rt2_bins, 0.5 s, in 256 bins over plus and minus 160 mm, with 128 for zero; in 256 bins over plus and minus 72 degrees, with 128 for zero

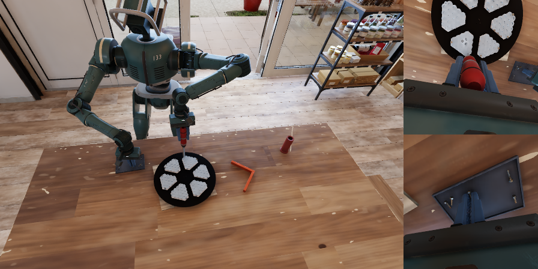R 479 -60 15, 0 0 -100, 4 -100 0, 4. L 440 210 203, 26 6 -96, 24 -97 1, 30. Base. Camera 1100 282 983, -66 1 -75, -2 100 4

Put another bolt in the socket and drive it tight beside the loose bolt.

0 130 128 128 128 128 128 239 129 128 128 128 128 128 255 128 128 128
